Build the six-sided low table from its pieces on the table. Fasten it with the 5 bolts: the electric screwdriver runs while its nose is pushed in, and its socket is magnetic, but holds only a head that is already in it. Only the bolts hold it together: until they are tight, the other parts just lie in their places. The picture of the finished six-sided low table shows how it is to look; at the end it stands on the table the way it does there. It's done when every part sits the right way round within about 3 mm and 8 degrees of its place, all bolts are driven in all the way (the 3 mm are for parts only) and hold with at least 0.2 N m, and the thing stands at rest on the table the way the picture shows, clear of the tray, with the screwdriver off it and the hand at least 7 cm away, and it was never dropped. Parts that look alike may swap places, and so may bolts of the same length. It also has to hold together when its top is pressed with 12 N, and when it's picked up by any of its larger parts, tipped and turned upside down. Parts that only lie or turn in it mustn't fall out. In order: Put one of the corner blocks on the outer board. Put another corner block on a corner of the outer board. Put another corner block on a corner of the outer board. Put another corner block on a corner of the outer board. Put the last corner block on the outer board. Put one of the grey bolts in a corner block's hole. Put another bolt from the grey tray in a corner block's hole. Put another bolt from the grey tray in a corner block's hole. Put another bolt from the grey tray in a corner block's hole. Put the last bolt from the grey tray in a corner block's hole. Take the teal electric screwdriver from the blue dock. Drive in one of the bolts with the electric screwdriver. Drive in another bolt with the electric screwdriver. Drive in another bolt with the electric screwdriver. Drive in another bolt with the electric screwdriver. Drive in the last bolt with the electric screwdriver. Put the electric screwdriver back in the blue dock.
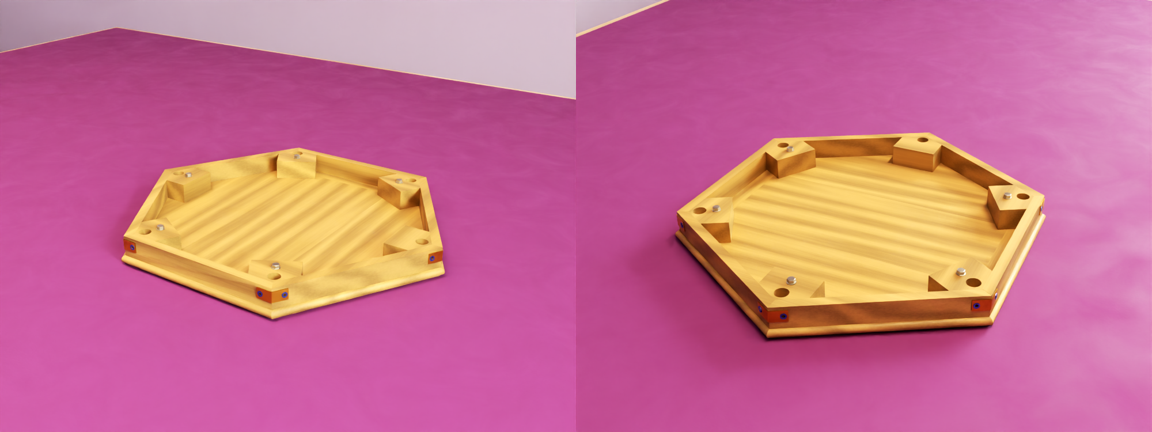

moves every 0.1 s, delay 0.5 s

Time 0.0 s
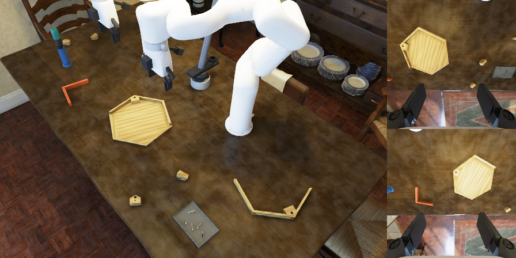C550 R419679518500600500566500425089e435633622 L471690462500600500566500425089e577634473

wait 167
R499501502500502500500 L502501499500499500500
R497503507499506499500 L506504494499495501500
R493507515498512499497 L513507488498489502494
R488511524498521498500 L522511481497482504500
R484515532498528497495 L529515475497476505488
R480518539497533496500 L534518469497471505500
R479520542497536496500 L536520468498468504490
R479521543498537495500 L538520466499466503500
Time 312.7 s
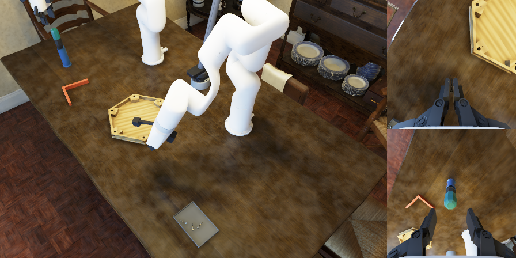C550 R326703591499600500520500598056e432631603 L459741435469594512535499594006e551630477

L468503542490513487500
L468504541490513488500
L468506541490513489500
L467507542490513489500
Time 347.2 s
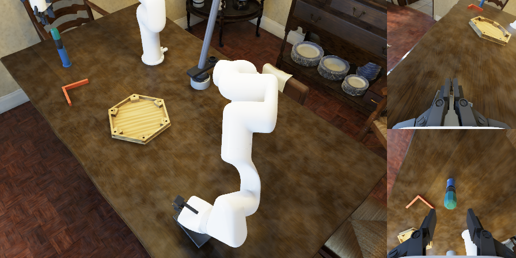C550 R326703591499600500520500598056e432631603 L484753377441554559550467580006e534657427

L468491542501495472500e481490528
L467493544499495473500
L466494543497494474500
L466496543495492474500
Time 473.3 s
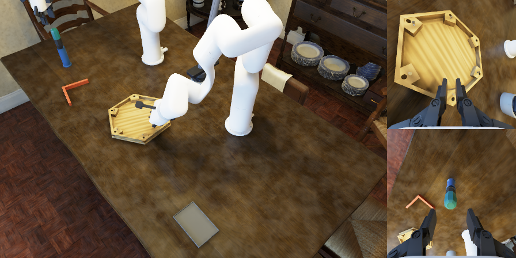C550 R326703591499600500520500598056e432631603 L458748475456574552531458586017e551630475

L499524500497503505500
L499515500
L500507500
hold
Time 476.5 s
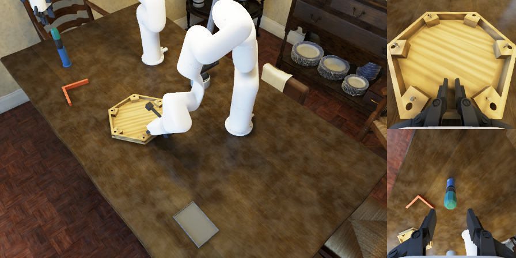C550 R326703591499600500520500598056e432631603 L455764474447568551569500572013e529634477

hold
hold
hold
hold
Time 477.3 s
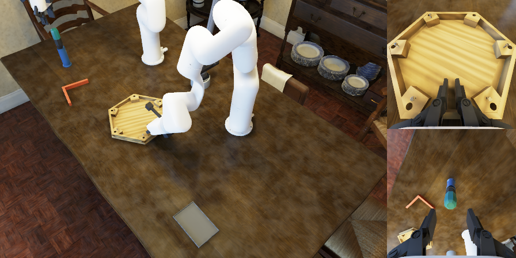C550 R326703591499600500520500598056e432631603 L455764474447568551569500572013e529634476

hold
hold
hold
hold
hold
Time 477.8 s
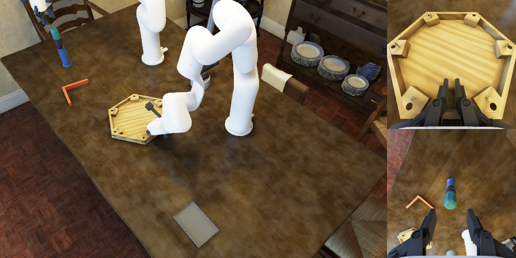C550 R326703591499600500520500598056e432631603 L455764474447568551569500572013e529634476

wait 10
R500501500
R502506499
R504513498
R505521497
R504527497500501500500
R504530498
R503529498
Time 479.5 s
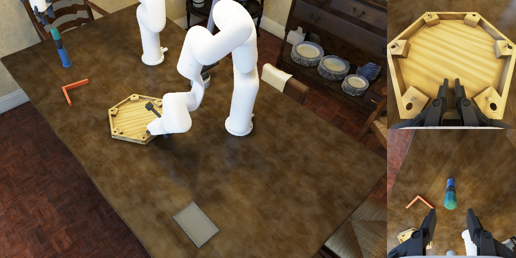C550 R326704591499600500520500598056e432631603 L455764474447568551569500572012e529634476

R501527499
R501527500
R500522501
R500517501
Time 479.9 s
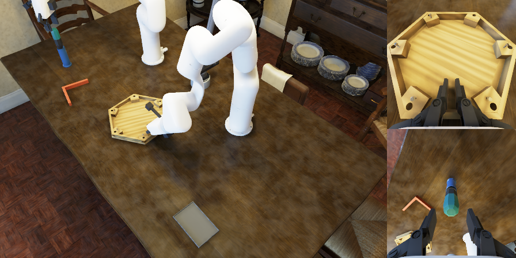C550 R328715590500600500521500598056e432631603 L455764474447568551569500572012e529634476

R499509500
R500504500
hold
R500500500500500500464
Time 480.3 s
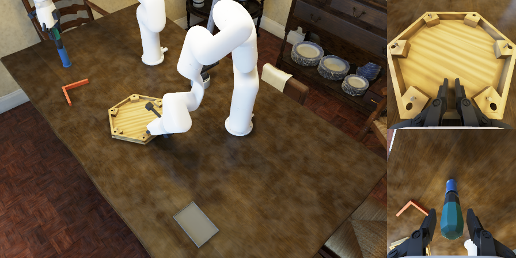C550 R329725589500600500521500598056e430631601 L455764474447568551569500572012e529634476

hold
hold
hold
hold
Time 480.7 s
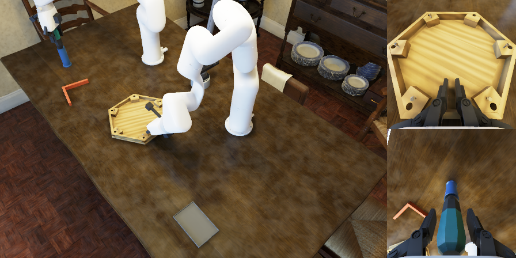C550 R328728590500600500521500598056e429632601 L455764474447568551569500572012e529634476

hold
hold
hold
hold
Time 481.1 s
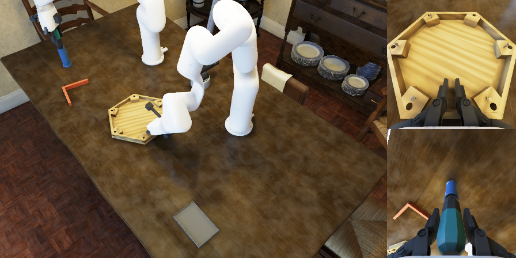C550 R328728590500600500521500598035e429632601 L455764474447568551569500572012e529634476

hold
hold
hold
hold
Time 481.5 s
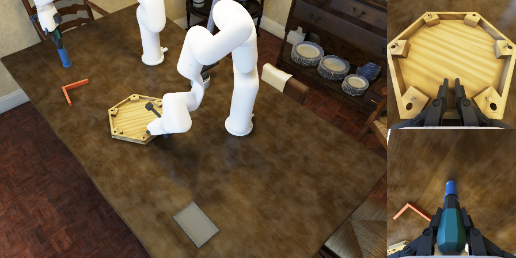C550 R328728590500600500521500598033e429632601 L455764474447568551569500572012e529634476

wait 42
R500495500
R501487500
R500473500
R499460500
R498453499
R499451499
R502452496
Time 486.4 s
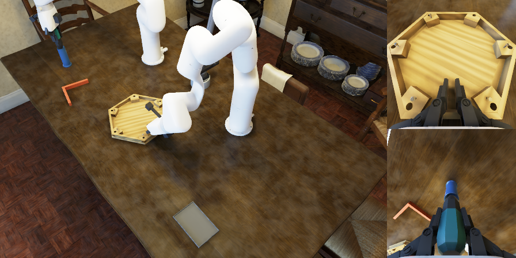C550 R329727590500600500521500598033e429632601 L455764474447568551569500572012e529634476

R506454492
R514465482
R523482472
R530497465
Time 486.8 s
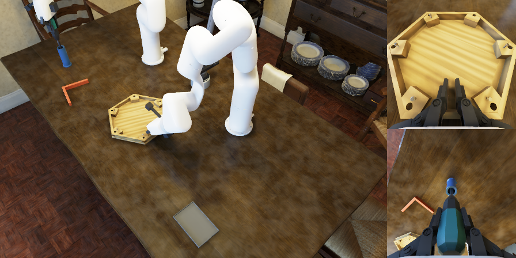C550 R329709589500600500521500598033e433631604 L455764474447568551569500572012e529634476

R532505463
R530506465
R530507464
R530507464
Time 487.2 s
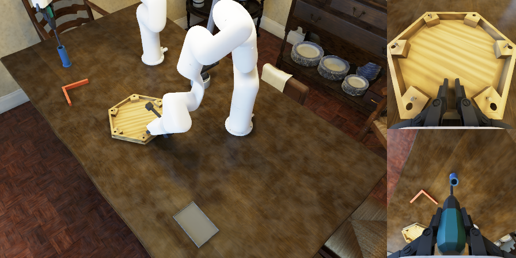C550 R334695583499600499521501598033e439630606 L455764474447568551569500572012e529634476

R531507464
R530507464
R530507464
R531507464
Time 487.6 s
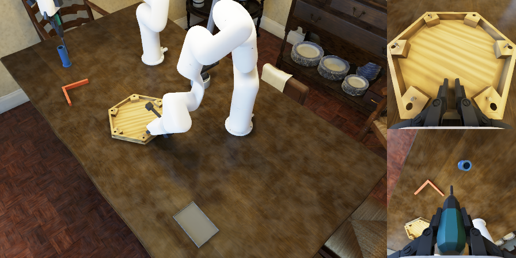C550 R347698568500600500521500598033e446630610 L455764474447568551569500572013e529634476

R531507464
R529507464
R530508464
R530507464
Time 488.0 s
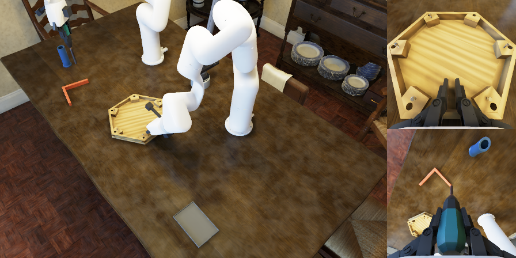C550 R360701552500600500521500598033e449630612 L455764474447568551569500572013e529634476

R530507464
R531508463
R531507463
R530507465
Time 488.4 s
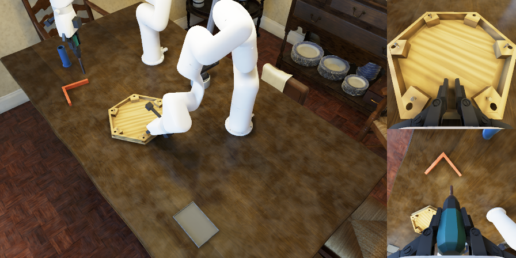C550 R373705537500600500521500598033e450630611 L455764474447568551569500572013e529634476

R530507466
R530508465
R531507464
R530507465
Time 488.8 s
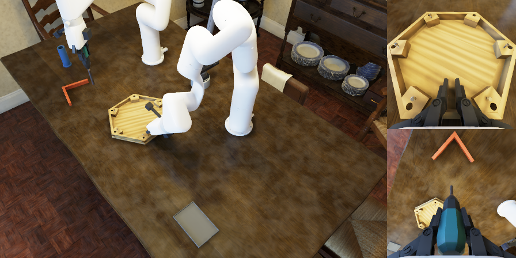C550 R387708522500600500521500598033e448630608 L455764474447568551569500572012e529634476

R529507467
R523510473
R514513484
R504511494499500500500
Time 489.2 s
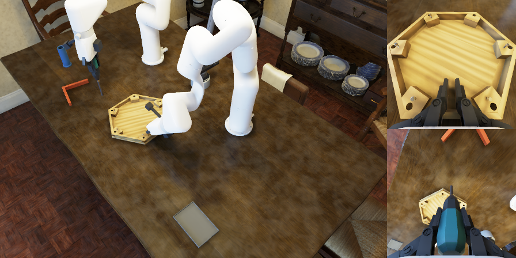C550 R399712507500600500521500598033e445630602 L455764474447568551569500572012e529634476

R501505499
hold
hold
hold
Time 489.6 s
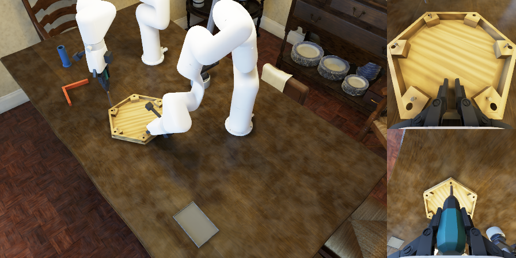C550 R409716496500600500521500598033e442630595 L455764474447568551569500572012e529634476

hold
hold
hold
hold
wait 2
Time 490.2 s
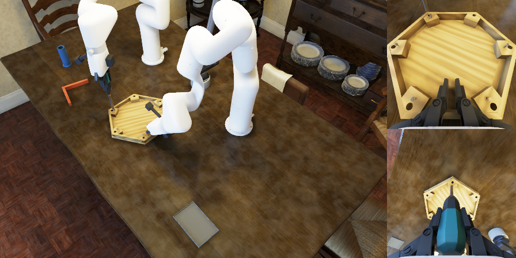C550 R409718496500600499521501598033e442630595 L455764474447568551569500572012e529634476

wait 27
R500500500
R501501501
R501503502
R501503501
R501503501
R501502501
R500502501
R500502500
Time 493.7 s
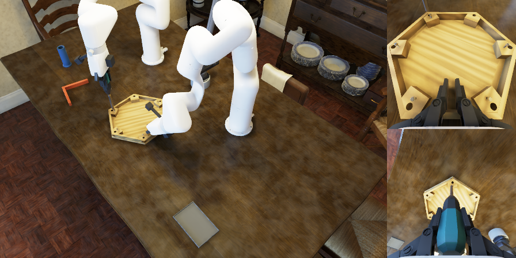C550 R410719496500600499521501598033e442630595 L455764474447568551569500572012e529634476

R500503500
R500505501
R500506501
hold
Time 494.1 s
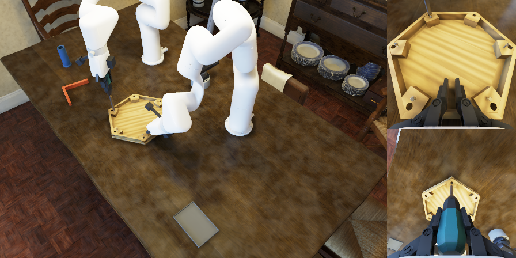C550 R410720497500600499521501598033e442630595 L455764474447568551569500572012e529634476

hold
hold
hold
hold
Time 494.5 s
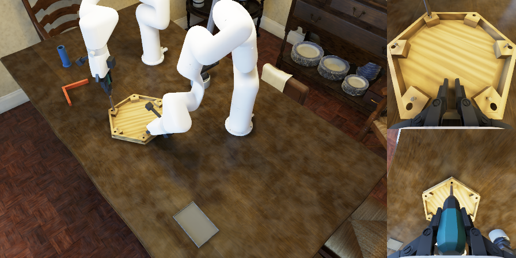C550 R410721497500600499521501598033e442630595 L455764474447568551569500572012e529634476

hold
hold
R500504501
R500505501
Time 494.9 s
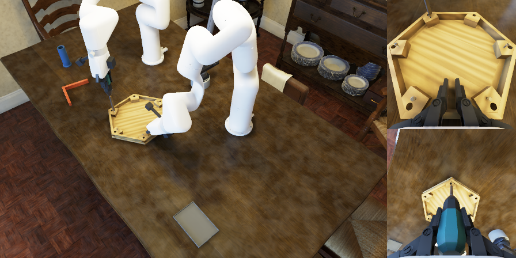C550 R410721497500600499521501598033e442630595 L455764474447568551569500572012e529634476

hold
hold
hold
R501505501
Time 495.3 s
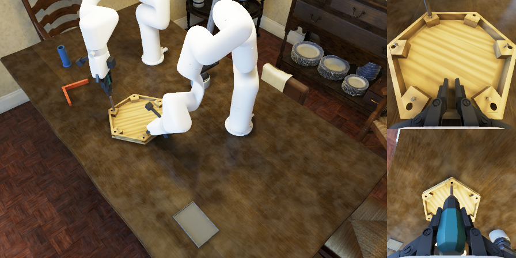C550 R410721497500600499521501598033e442630595 L455764474447568551569500572012e529634476

hold
hold
hold
R500505501
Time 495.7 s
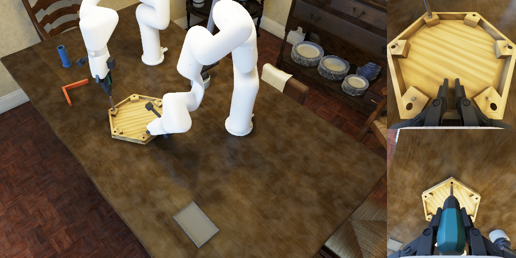C550 R410721497500600499521501598033e442631595 L455764474447568551569500572012e529634476

hold
hold
hold
hold
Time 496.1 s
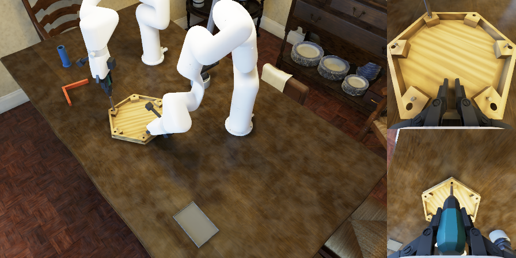C550 R410722497500600499521501598033e442631595 L455764474447568551569500572012e529634476

hold
R500505501
hold
hold
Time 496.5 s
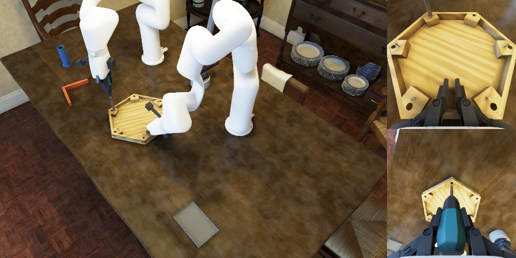C550 R410722497500600499521501598033e442631594 L455764474447568551569500572012e529634476

hold
hold
hold
hold
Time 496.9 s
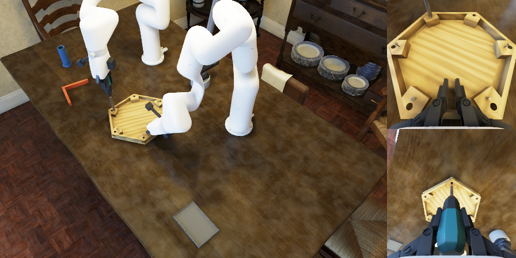C550 R410722497500600499521501598033e442631594 L455764474447568551569500572013e529634476

R500505501
hold
hold
hold
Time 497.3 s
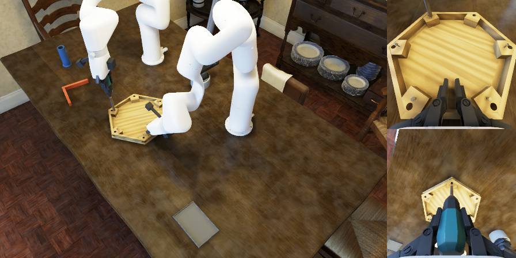C550 R410722497500600499521501598033e442631594 L455764474447568551569500572013e529634476

hold
hold
hold
hold
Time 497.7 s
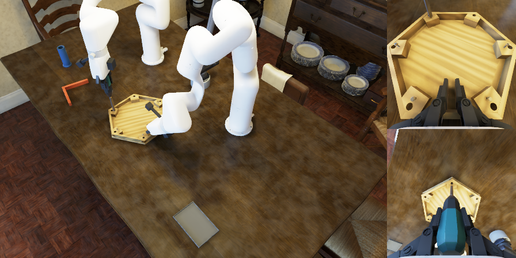C550 R410722497500600499521501598033e442631594 L455764474447568551569500572013e529634476

hold
hold
hold
R501504501
